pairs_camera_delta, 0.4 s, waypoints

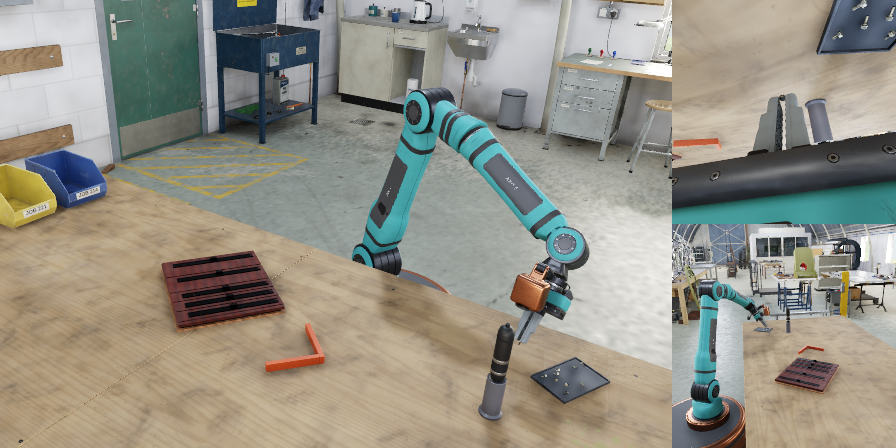R 417 252 1340, -47 88 -3, 69 35 -63, 6. Base. Camera 858, 5 -90 -43

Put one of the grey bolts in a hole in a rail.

position x=-176 y=-18 z=+21 rotation rx=+8.2 ry=-12.8 rz=-11.6 grip=+1
